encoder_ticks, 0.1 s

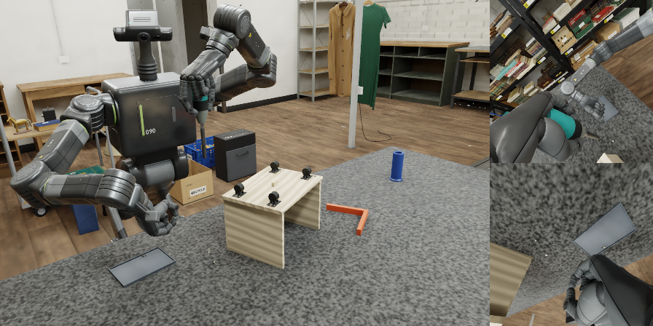R joints 68 41 -54 78 -72 99 -63, 487 -142 128, -29 93 -21, -18 -27 -95, 0, tips 18 39 106, 20 52 108, 6 44 66, -10 42 59, -22 41 54. L joints 115 8 -69 60 113 -87 -27, 506 -60 403, 0 1 -100, -4 100 1, 28, tips 15 -21 124, 24 -64 125, 7 -64 125, -10 -43 56, -22 -42 51. Torso joints 225. Base. Camera 1324 -484 600, -78 52 -35, 57 82 -4
2818,2511,1430,2936,1234,3174,1330,0,18,39,106,20,52,108,6,44,66,-10,42,59,-22,41,54,3351,2142,1261,2726,3330,1061,1737,28,15,-21,124,24,-64,125,7,-64,125,-10,-43,56,-22,-42,51,225,0,0,2048

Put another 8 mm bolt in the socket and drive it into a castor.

2830,2487,1435,2892,1319,3204,1519,0,19,41,106,20,49,106,6,44,66,-10,41,60,-21,40,54,3358,2081,1273,2641,3339,1038,1664,13,15,-46,118,22,-53,122,6,-50,118,-10,-43,56,-21,-42,51,223,0,0,2048
